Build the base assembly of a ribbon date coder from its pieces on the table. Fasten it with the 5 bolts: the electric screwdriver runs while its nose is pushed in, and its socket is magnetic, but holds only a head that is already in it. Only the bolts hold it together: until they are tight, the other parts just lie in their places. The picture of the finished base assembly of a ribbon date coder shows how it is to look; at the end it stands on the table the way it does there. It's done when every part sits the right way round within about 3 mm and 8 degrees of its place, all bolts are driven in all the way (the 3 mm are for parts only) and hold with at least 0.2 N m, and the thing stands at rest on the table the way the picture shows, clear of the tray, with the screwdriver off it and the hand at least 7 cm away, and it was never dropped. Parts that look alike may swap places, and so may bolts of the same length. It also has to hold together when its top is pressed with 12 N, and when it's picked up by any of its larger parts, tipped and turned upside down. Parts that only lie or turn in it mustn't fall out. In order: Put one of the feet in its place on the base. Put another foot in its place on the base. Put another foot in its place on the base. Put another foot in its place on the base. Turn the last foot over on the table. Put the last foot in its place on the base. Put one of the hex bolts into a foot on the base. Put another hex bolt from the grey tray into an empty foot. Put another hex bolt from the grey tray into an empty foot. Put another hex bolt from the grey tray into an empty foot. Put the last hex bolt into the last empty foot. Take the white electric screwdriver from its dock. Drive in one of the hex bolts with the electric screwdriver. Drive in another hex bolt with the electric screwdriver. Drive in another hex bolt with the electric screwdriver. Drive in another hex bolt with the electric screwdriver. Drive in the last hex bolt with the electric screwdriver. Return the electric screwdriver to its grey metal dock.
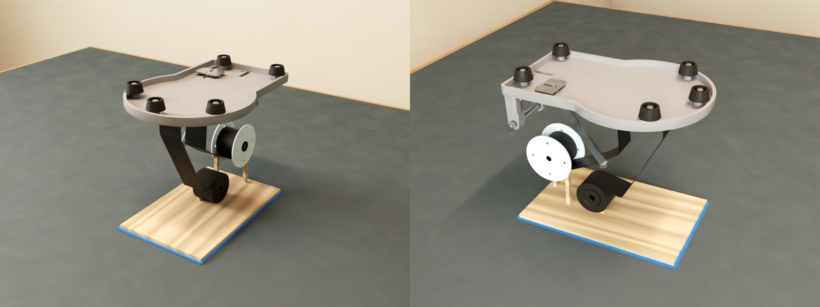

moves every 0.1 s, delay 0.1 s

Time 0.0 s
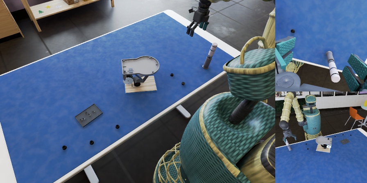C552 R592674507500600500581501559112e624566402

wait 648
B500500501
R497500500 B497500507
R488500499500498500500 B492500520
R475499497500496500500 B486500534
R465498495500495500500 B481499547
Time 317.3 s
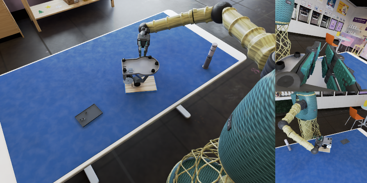C552 R501680460494506400400500506022e614632490

R462502464512489500500
R463504466514486500500
R464504467516484501500
R466502467517483503500
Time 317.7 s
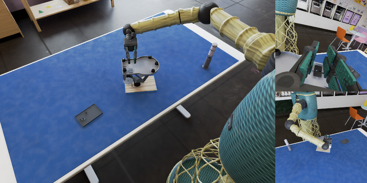C552 R485681445512523404401500487022e593630486

R467502467517483504500
R469505467517483505500
R468508466517482507500e450488474
R468509466517482508500
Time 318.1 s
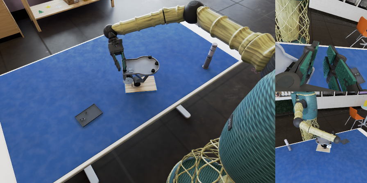C552 R471683431533547418407500462022e570624476

R467510465517481509500
R467509465517481511500
R469514464516481512500e460488467
R470515466515480513500
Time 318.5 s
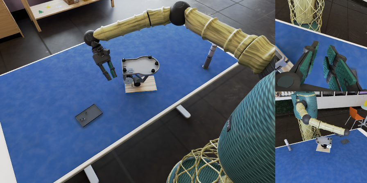C552 R456688416545570444422500438022e548618462

R471519467514480515500
R470521467513480516500
R471523469511480517500e476496473
R472525470510480518500
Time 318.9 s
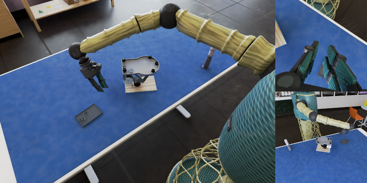C552 R443696402540587473444500417022e533614448

R473528472509482517500
R472530472507483517500e484506479
R472535472505485514500
R473537475503489511500
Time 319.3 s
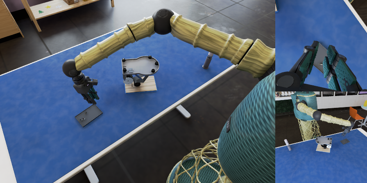C552 R431709390523597493469500405022e525614437

R475539479501493508500e485523477
R480544481500496505500
R485542487500499503500
R491536492500500502500e494524482
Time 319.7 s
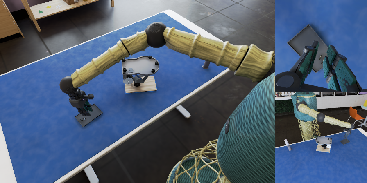C552 R420726381514599497478500402022e517625425

R497529496
R499521498
R501513499
R501504500
